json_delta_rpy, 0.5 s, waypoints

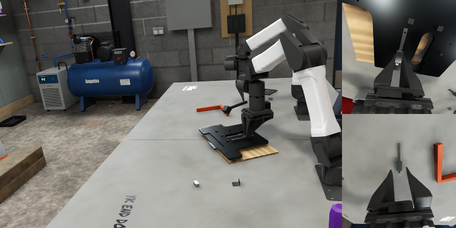R 307 -324 55, -1 0 -100, 98 19 -1, 35. L 308 37 39, 0 4 -100, 47 -88 -3, 16. Camera 276 1222 540, 25 -91 -32, -97 -23 -10

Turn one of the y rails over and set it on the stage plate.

{"right": {"position": {"x": -0.3, "y": 0.0, "z": 0.1}, "rotation": {"roll": 0.1, "pitch": 0.1, "yaw": -0.1}}, "left": {"position": {"x": -1.2, "y": 1.0, "z": -1.9}, "rotation": {"roll": -0.4, "pitch": -0.1, "yaw": 0.1}, "grip": 0.18}}
